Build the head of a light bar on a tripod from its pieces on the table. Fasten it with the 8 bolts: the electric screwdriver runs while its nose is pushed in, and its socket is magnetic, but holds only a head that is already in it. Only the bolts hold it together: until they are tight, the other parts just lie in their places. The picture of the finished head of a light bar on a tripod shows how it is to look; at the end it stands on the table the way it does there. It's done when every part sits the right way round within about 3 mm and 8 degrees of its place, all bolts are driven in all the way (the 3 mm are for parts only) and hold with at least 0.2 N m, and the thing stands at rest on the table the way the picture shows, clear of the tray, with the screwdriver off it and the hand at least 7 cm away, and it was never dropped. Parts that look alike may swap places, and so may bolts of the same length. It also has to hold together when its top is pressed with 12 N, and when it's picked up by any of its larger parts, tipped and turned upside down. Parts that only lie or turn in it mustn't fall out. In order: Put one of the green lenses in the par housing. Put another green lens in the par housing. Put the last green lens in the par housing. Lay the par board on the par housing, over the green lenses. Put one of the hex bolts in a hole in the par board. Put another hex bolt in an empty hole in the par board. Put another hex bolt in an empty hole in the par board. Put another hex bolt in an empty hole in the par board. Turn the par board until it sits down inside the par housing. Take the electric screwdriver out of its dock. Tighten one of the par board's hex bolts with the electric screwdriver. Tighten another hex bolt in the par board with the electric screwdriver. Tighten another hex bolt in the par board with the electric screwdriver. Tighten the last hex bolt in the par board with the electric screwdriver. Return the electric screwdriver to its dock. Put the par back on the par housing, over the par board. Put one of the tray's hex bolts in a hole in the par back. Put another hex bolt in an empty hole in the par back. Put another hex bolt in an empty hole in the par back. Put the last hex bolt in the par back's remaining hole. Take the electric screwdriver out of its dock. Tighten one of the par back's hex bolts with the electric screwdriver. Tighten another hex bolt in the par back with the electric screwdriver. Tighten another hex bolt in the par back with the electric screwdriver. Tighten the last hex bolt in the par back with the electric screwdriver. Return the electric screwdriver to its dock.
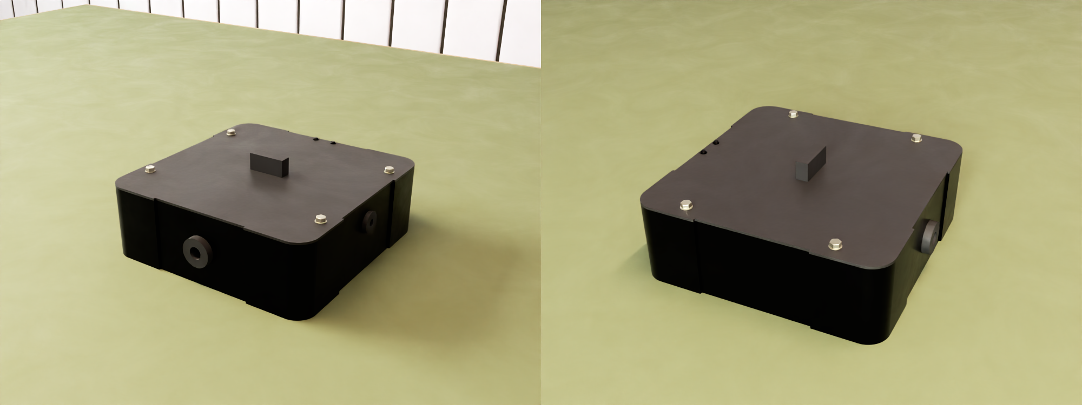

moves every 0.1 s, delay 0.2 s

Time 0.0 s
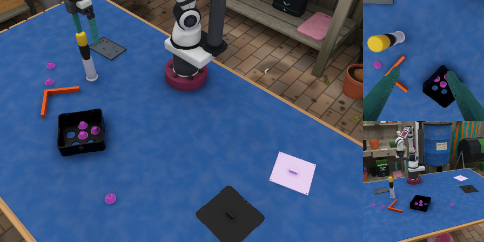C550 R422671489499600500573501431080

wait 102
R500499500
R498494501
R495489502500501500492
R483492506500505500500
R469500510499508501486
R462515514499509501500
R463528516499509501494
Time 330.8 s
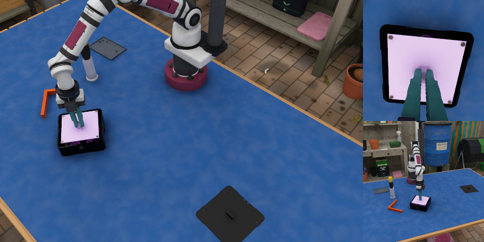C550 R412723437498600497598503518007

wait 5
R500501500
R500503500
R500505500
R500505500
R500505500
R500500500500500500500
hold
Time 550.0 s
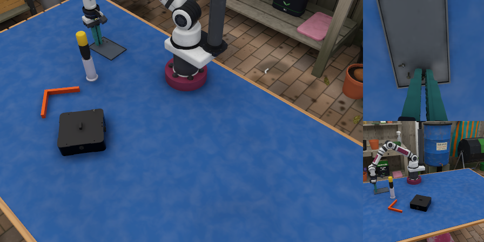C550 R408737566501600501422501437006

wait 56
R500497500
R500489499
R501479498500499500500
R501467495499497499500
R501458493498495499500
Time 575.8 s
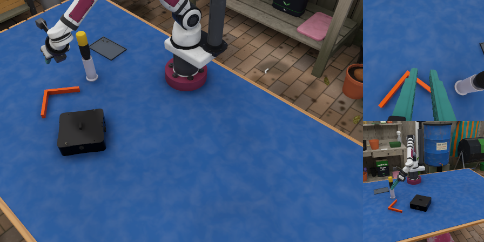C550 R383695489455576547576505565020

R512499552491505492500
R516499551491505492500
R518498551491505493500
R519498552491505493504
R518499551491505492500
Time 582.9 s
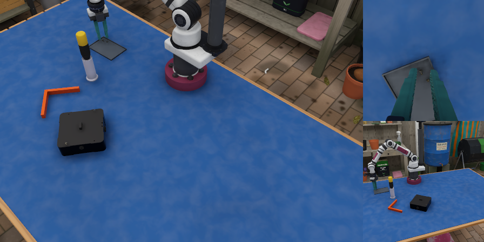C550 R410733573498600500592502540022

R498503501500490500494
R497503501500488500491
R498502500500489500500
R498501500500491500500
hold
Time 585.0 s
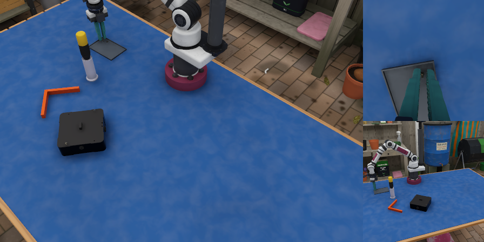C550 R409735573499600499582501558010

R500506500
R500506500
R500505500
R500503500
R500500500
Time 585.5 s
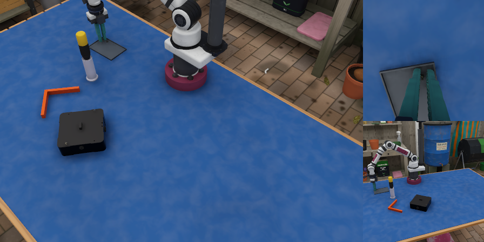C550 R409737573499600499582501558010

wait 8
R499500500
hold
R499500499
hold
hold
hold
hold
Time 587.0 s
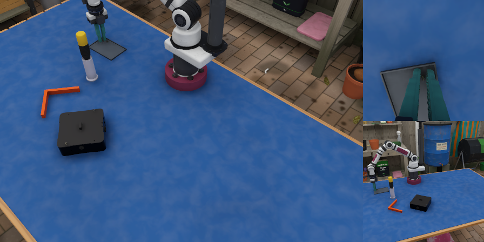C550 R409737573499600499582501558010

hold
hold
R500500500500500500490
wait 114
R500495500
R500487499
R500476498504500502500
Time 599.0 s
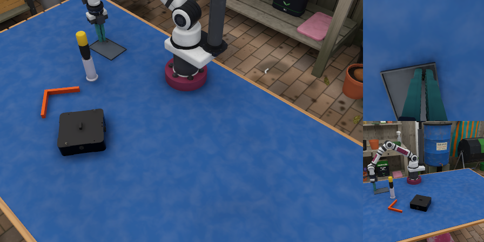C550 R409737573499600499582501558006

R498466496508500506500
R496458494512499509500
R495452493514499510500
R494449493515499511500
R493447492515500511500
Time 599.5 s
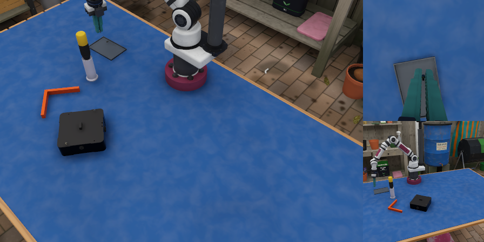C550 R408723571491599510581502558006

R493446492515499511500
R493446492516499511500
R493446490516499512500
R494447486515499512500
R493451478515498512500
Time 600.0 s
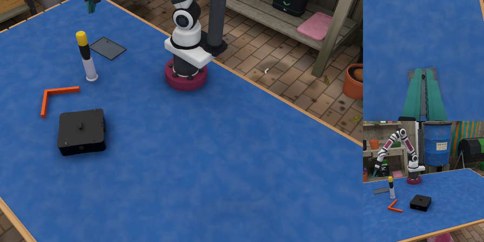C550 R405693566469587538580502560006

R491457468514497512500
R489467458512496511500
R488477453510496510500
R487488449508495508500
R486495446506495507500
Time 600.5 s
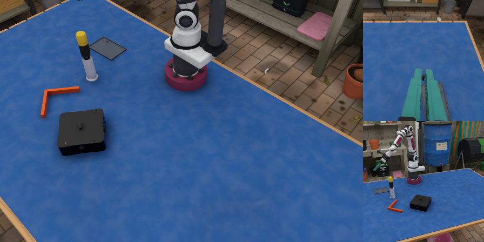C550 R402673553452570554577503564006

R487500445505494506500
R488502445504494506500
R489502445504494506500
R490501445504494506500
R492500445504494505500
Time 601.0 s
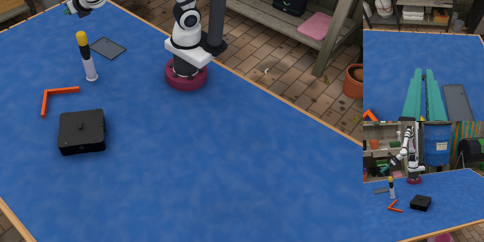C550 R396669526440556557570504571006

R494501444503494505500
R499501444503493505500
R504501445503493505500
R509500445503494504500
R514501445502494503500
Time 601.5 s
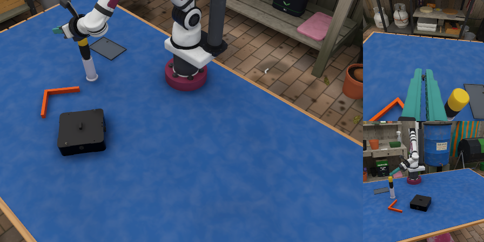C550 R393670498429546554563506578006

R518501446501494503500
R521501448501494503500
R522501448501494503500
R523500447501494502500
R523501447501495502500
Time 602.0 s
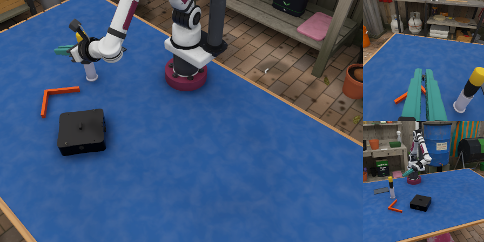C550 R402669468420538547553507585006

R523503448501495502500
R522509450501494503500
R521517452501494502500
R519527458501495502500
R517537464501496502500
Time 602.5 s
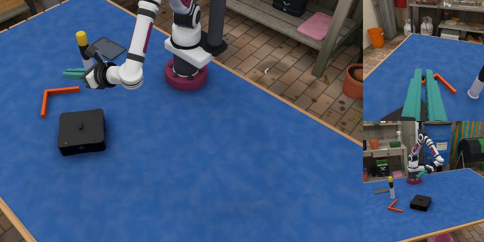C550 R414671442415534540544507589006

R515546472501496501500
R512552480500497500500
R510554486500497500500
R510556489
R510554490500498500500
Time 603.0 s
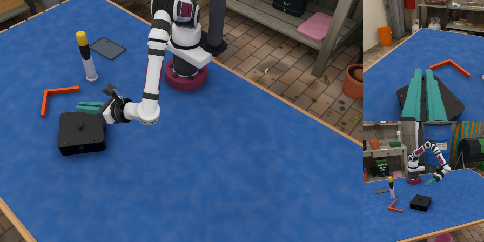C550 R421689427412531535539507592006

R510550490
R507541492
R503530495
R501517498
R500507499
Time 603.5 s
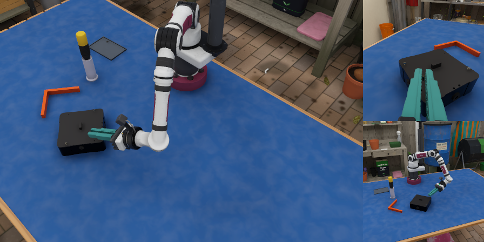C550 R426716422411530534537507593006

hold
R500500500500499500500
hold
hold
hold
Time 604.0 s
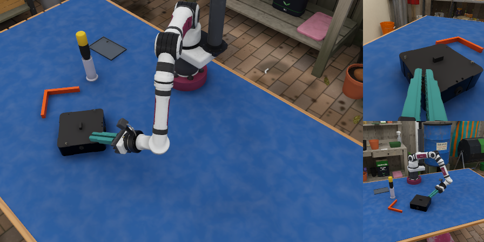C550 R426719422410530533536507593006

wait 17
R500502499501500500500
R499504499502500500500
R499503499502500500500
hold
hold
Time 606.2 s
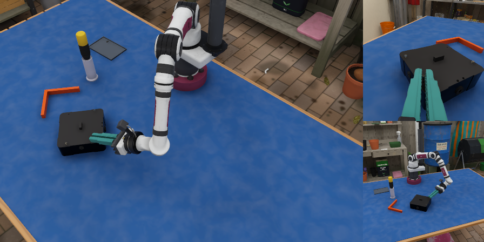C550 R426720421410529533536505593006

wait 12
R500501501499500500500
R500501501498500500500
R500500501498500500500
hold
R500500500
hold
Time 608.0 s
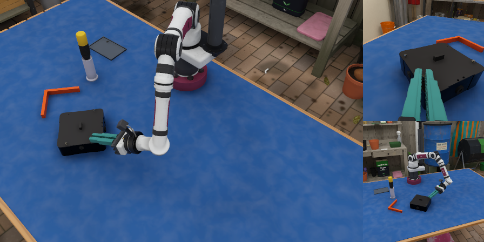C550 R426720422410530533536507593006

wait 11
R500500500499500500500
R500500500497500500500
hold
hold
hold
hold
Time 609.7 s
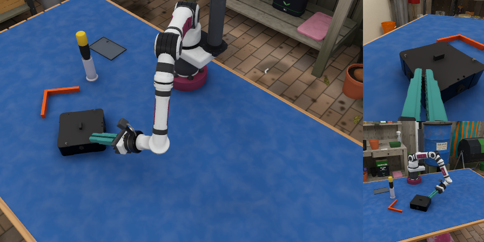C550 R426720422410531532536509593006

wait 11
R500502500
R500503500
R500503500
R500502500
R500502500
R500502500
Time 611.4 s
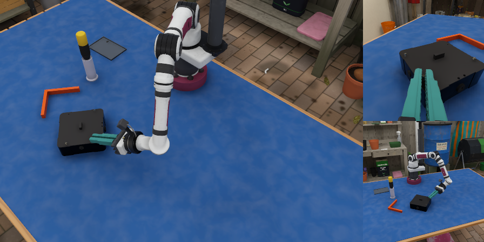C550 R426721422410531532536509593006

hold
R500501500
hold
hold
hold
hold
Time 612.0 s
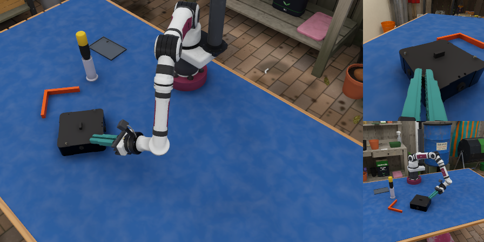C550 R426722422410531532536509593006

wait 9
R500500500500500500514
R500500500500500500506
hold
hold
hold
hold
hold
hold
hold
hold
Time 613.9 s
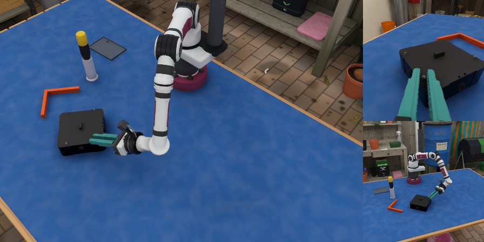C550 R426722422410531532536509593012

hold
hold
hold
hold
hold
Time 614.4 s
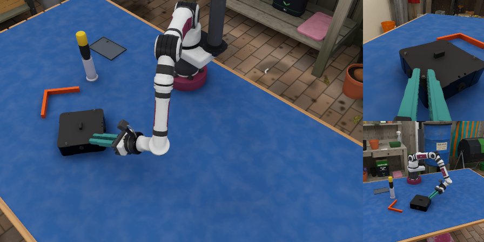C550 R426722422410531532536509593012

hold
hold
hold
hold
hold
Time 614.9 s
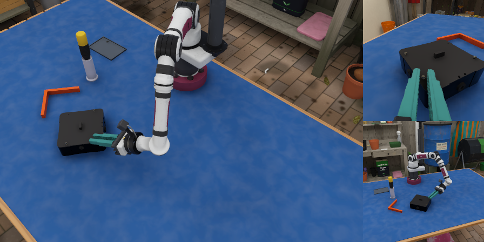C550 R426722422410531532536509593012

hold
hold
hold
hold
hold
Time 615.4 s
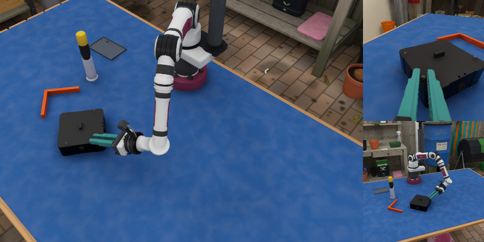C550 R426722422410531532536509593012

hold
hold
hold
hold
hold
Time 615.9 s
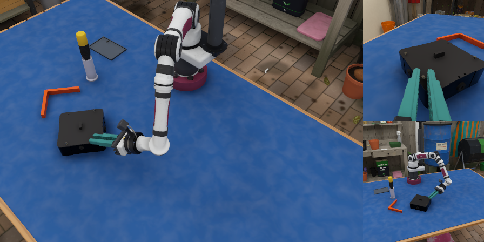C550 R426722422410531532536509593012

hold
hold
hold
hold
hold
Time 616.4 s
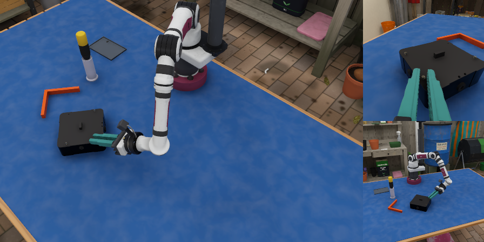C550 R426722422410531532536509593012

hold
hold
hold
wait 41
R500494501
R500485501500501499500
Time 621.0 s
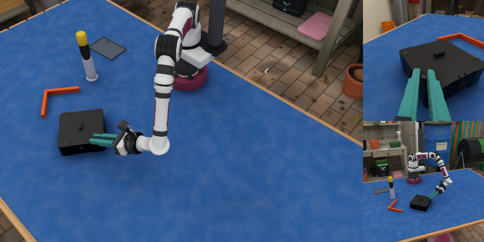C550 R426722422410531532536509593012

R498474503498503497500
R496464506496506495500
R493456508495509494500
R491452508494511493500
R490450509493512493500
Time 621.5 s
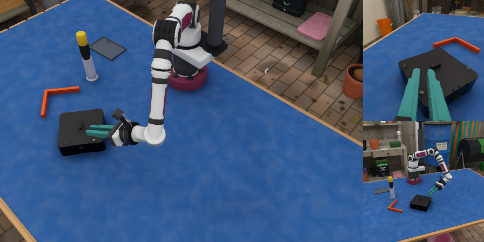C550 R425710423414537535541511590012

R490449511493512493504
R490449515493514493500
R490451518492516493500
R489458523491520493500
R487466528491524494500
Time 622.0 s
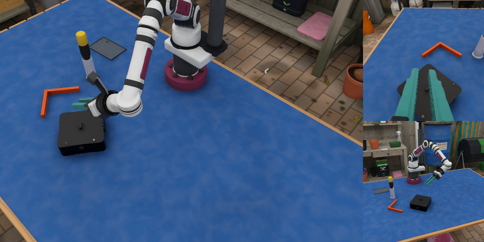C550 R420685429429553546561515578016

R487475533491528495500
R487483537491531495500
R487491540491534496500
R487497541492535498500
R487500540492535499500
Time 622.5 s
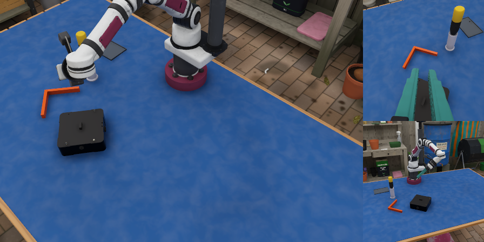C550 R413670446461569561591517539016

R486500540492535499505
R485500539491535500500
R485500538491535502500
R485500538492535503500
R485500538492535504500
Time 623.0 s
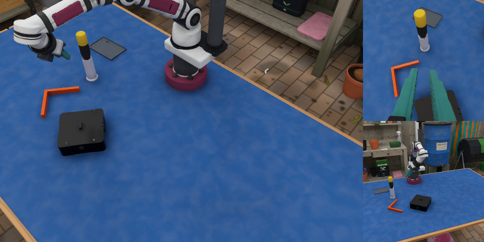C550 R407670465498579562597516482020

R484500538492534505500
R484499538493534506500
R486500537494534506503
R490500537495534507500
R493500538496534507500
